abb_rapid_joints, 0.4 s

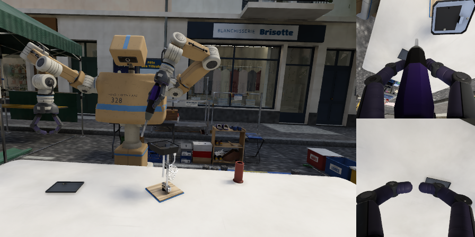R joints 125 32 -127 109 -65 22 55, 385 -271 197, -1 0 -100, -30 96 0, 9, tips 0 -13 130, 0 12 131. L joints 134 43 -102 110 -72 34 24, 388 199 355, 14 -34 -93, 80 59 -9, 27, tips 0 23 145, 0 -21 146. Torso joints 484. Base. Camera 1154 336 409, -99 -3 -14, -4 100 4
T_ROB_R: MoveAbsJ [125.3,32.3,-126.6,108.8,-65.1,21.5,54.8], vmax, fine, tool0;
T_ROB_R: g_MoveTo 8.8;
T_ROB_R: Set_thumb [0.0,-13.0,129.9];
T_ROB_R: Set_index [0.0,12.4,130.6];
T_ROB_L: MoveAbsJ [133.6,42.7,-101.6,109.7,-71.8,33.6,23.7], vmax, fine, tool0;
T_ROB_L: g_MoveTo 27.1;
T_ROB_L: Set_thumb [0.0,22.7,145.4];
T_ROB_L: Set_index [0.0,-21.0,145.6];
Set_torso [483.8];
Set_base [0.0,0.0,0.0];

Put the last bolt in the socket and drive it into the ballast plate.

T_ROB_R: MoveAbsJ [119.2,26.2,-127.7,103.9,-60.5,18.5,26.7], vmax, fine, tool0;
T_ROB_R: g_MoveTo 9.3;
T_ROB_R: Set_thumb [0.0,-13.2,129.6];
T_ROB_R: Set_index [0.0,13.0,130.4];
T_ROB_L: MoveAbsJ [116.9,62.1,-98.3,132.8,-54.4,11.6,52.9], vmax, fine, tool0;
T_ROB_L: g_MoveTo 12.3;
T_ROB_L: Set_thumb [0.0,-3.3,134.2];
T_ROB_L: Set_index [0.0,15.2,127.3];
Set_base [0.0,-0.1,0.0];
